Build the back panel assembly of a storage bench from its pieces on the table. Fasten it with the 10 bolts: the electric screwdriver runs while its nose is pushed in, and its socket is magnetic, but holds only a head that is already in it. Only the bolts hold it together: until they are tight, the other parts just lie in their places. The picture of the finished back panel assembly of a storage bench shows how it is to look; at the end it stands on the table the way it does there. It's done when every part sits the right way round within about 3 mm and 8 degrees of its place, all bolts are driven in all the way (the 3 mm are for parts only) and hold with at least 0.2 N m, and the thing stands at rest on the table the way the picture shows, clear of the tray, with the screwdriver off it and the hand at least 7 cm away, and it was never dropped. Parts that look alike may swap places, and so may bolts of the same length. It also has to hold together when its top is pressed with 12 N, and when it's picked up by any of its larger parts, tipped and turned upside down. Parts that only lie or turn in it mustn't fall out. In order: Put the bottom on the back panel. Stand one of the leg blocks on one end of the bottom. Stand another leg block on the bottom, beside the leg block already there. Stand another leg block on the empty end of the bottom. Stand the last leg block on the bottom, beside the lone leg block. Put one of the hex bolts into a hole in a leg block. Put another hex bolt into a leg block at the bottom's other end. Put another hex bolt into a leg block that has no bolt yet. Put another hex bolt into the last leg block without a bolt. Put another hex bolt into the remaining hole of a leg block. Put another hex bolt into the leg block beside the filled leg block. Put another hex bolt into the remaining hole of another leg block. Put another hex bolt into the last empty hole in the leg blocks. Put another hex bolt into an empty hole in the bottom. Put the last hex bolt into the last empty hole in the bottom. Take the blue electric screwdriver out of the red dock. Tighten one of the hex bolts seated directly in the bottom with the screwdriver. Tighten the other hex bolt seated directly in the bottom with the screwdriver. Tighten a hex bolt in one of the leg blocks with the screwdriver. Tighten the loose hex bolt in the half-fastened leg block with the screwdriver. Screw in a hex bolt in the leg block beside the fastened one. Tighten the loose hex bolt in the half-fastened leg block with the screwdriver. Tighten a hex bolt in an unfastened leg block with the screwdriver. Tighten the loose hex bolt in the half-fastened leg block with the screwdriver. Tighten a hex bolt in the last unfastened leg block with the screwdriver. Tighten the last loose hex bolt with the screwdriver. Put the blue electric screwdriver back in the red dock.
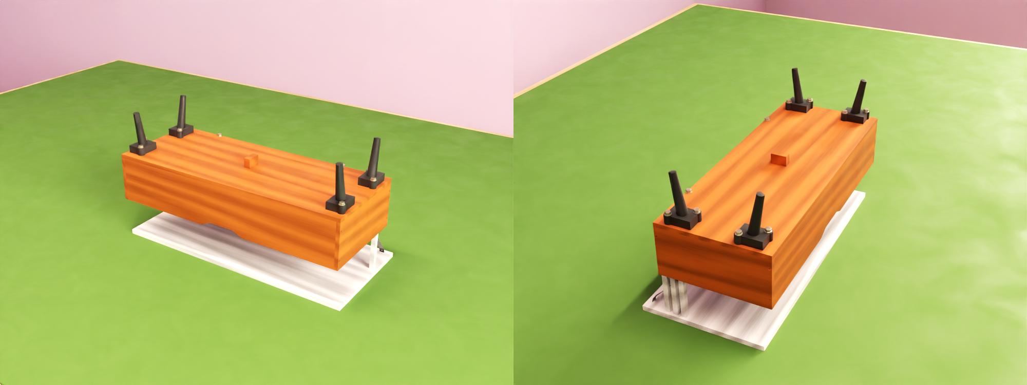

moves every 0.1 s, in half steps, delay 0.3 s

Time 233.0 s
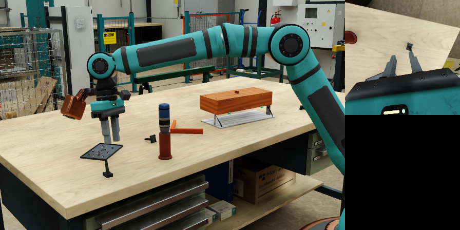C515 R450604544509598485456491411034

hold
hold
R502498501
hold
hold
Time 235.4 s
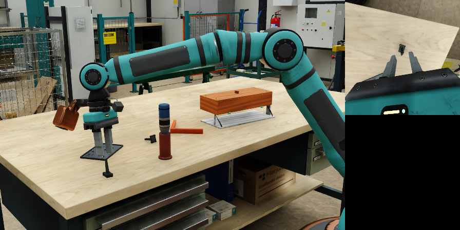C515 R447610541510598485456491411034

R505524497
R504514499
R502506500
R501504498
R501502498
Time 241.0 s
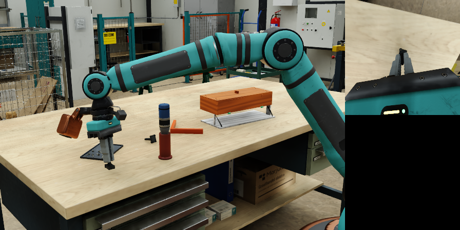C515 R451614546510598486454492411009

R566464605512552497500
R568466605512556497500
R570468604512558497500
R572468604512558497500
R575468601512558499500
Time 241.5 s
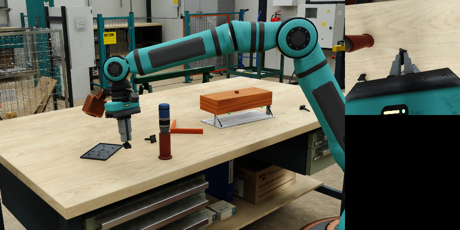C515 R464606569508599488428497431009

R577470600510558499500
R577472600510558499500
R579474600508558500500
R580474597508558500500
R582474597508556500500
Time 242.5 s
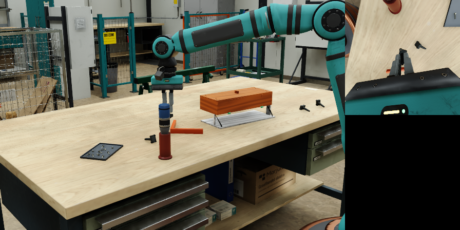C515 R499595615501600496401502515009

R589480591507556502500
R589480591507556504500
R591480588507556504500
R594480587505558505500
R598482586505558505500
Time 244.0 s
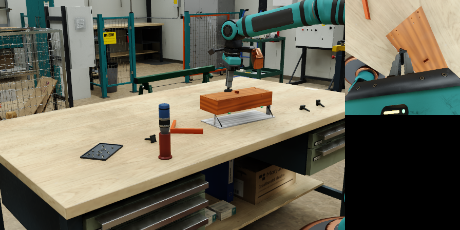C515 R565584675492599509497491600009

R606494574502554510500
R607496572502550508500
R604500569501540506500
R598504562501526504500
R585508551500514502500
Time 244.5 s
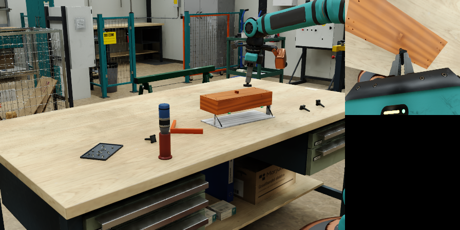C515 R588583692489598514539492592009

R569512538
R548516525
R529518515
R512516505
R504512501
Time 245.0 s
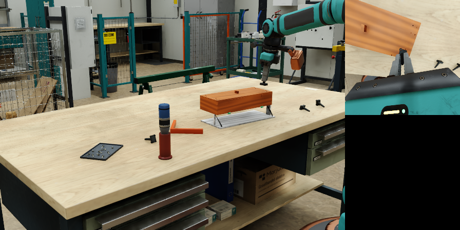C515 R604586701489598515547492588009

hold
hold
hold
hold
hold
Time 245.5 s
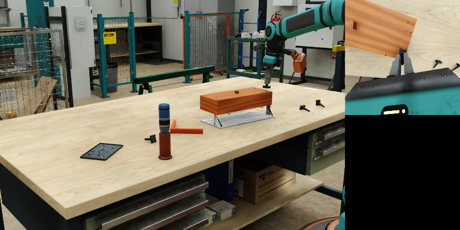C515 R605588702489598515547492588009

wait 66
R500498498
R500502498501500498500
R500508498503502495500
R500512498
R500512498
R500508498
R499504496
R499502496
hold
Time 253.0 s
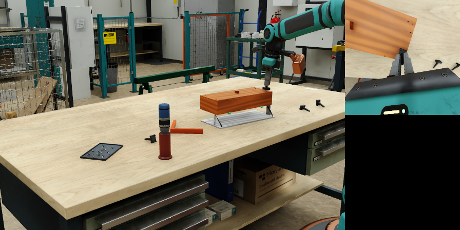C515 R605591702491598516548490587009

R501500498
R501500498
hold
R500500498
hold
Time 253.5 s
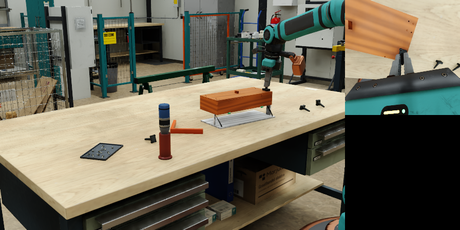C515 R605592702491598516548490587009

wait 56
R500500498500500500514
R500500498500500500513
hold
hold
R501496498
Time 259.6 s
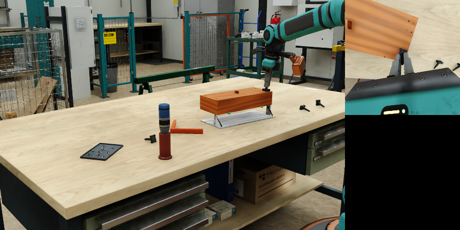C515 R605592702492598516548490587023

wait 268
R500496498
R501488498
R501476496
R503460495
R502448493
R510444498502498500500
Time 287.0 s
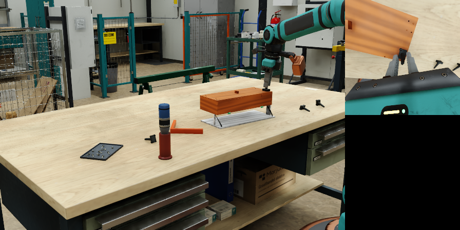C515 R605591702492598516548490587022

R519450501502492500500
R529464507506482499500
R534480512508470500500
R536492513512456499500
R539500515516446498500
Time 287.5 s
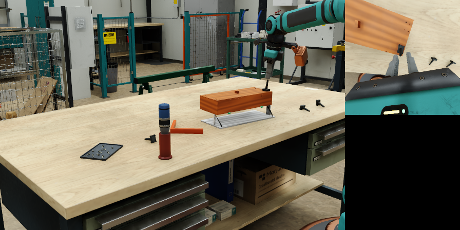C515 R608580702491598517544489589022

R539504517520440497500
R541508516522438497500
R541512516522440497500
R542512518523440494520
R542514518525440494500
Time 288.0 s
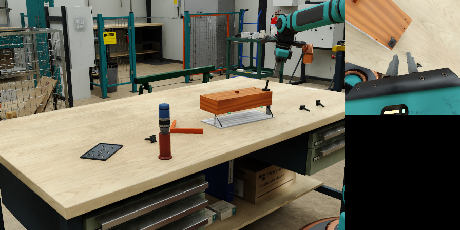C515 R616580706484596524504476597022

R542516518527440491500
R542516518529442491500
R542518518528442489500
R542518518528444489500
R541520516530444488500
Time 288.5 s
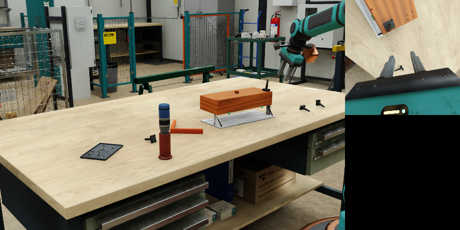C515 R626584711476591533459459581042

R541520514532444488500
R541520514533444485500
R539522517533446483500
R537524517533448483500
R537526517535448483500
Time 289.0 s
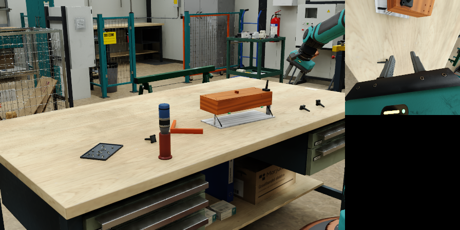C515 R636589716468585542425450544042

R537526515537448482500
R537526515536448480500
R537528515536450480500
R535528516538452478500
R533530514540454478500
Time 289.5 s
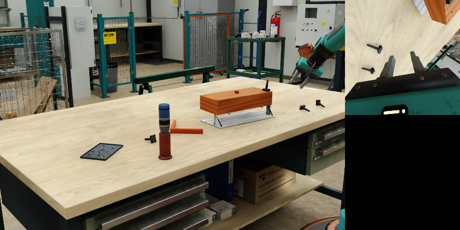C515 R644595720461578549410457496042

R530530513540456478500
R528532512536458479500
R527534510532464481500
R523534509527472485500
R518536506516482492500
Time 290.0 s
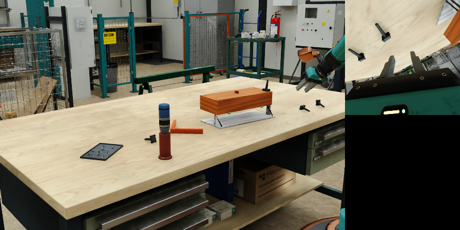C515 R652603724455569556413481454042

R513536503507492496500
R506528500
R504518499
hold
R500502498
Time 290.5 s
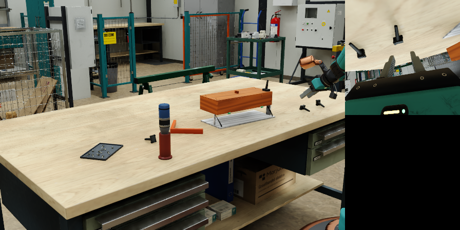C515 R656611726452565559419493441042

hold
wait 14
R500500498
R500506498500498498500
R498518499
R498532499
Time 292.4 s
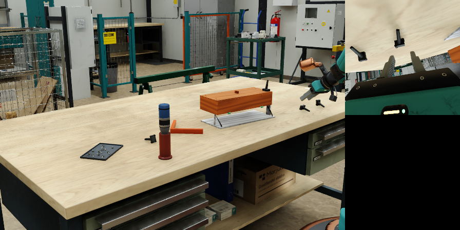C515 R656612726452566559419493442042

R498540499500498500500
R500538498
R500526498
R500516498
R500508498
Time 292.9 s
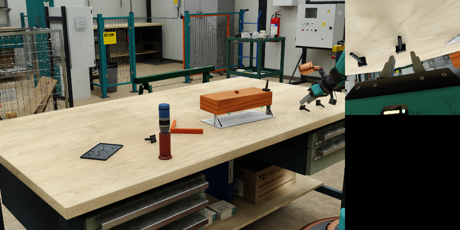C515 R655619726452566558420494440042

R500506498
R500504498
R500502498
R500500498
hold
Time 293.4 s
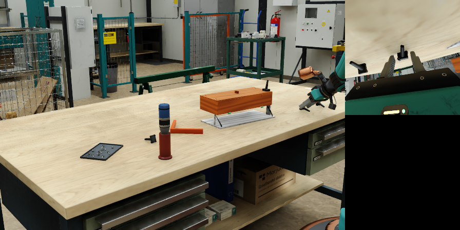C515 R655623726452566557420494440042

R500498498500500500460
R500498498500500500460
R500498498500500500464
hold
hold
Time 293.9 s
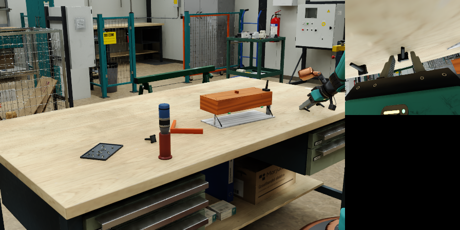C515 R655623726452566557420494440029

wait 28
R500496498
R500490498
R500480498
R493464496498502500500
R484450496495502503500
R476446494486506510500
R470450495476510519500
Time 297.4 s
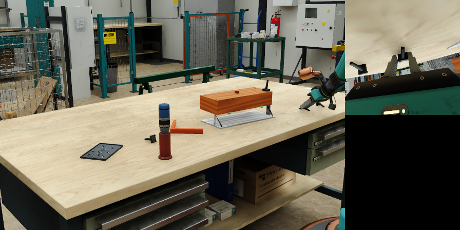C515 R655621726452566557420493440029

R464454495463514526500
R460456496454518530500
R455456495448520530500
R453456493447522528500
R449458492447522526500
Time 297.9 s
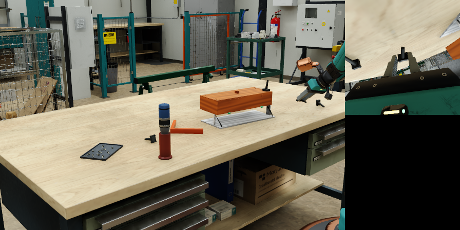C515 R648610725446570547418469452029

R448460490444522524500
R448462490444522523500
R448462490443522521500
R446462491442522517500
R444462491440522515500
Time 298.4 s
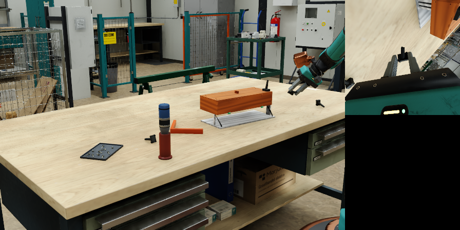C515 R638602724438574528421441482029

R442464492439522511500
R444466491440524509500
R444468491439522505500
R442470490439522503500
R442470490440520501500
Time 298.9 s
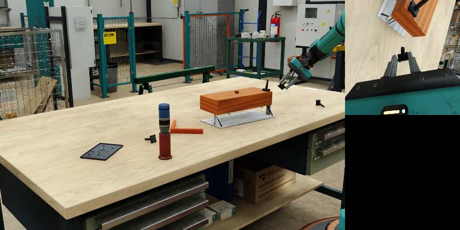C515 R625594723432573505430433526029

R440472491440520499500
R442474490439520495500
R440478491438520493500
R444482491442518490500
R446486491446516491500
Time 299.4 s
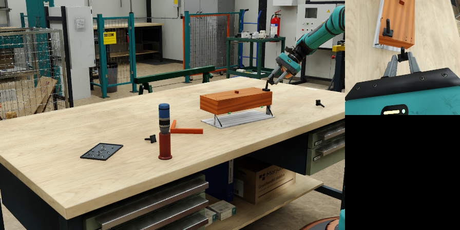C515 R611588721430568480440458568029

R450494492456512490500
R450504492467508492500
R461514493480504495500
R474522494
R489522497
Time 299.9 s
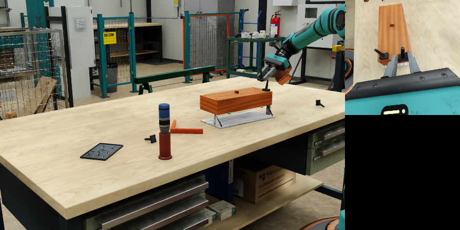C515 R600586719431562463447491584029

R495516497500502500500
R500508498
hold
hold
hold
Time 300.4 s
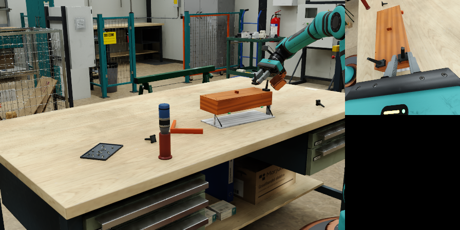C515 R595591719431561460448498586029

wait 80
R499500496500498500500
R499506494498498499500
R497510495
R497512497
R499508496500498498500
R500506498
